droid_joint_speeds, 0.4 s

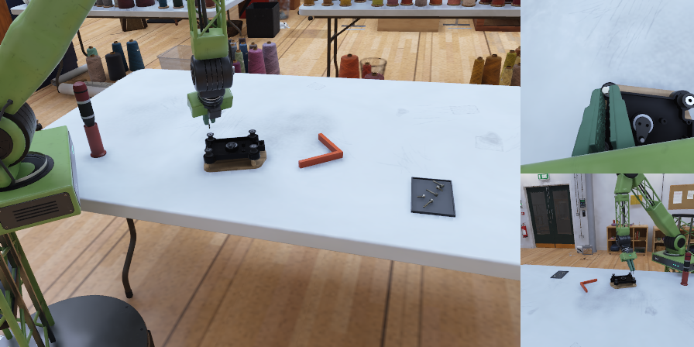R joints 6 37 144 -89 -37 -9, 558 97 104, 4 60 -80, 100 0 6, 8. Torso joints 616. Base. Camera 283 -1081 653, 29 80 -52, 93 -37 -7

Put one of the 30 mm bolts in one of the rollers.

[-0.01, 0.08, 0.01, 0.07, -0.03, -0.09, 1.00, 0.000, 0.000, 0.000, 0.000]
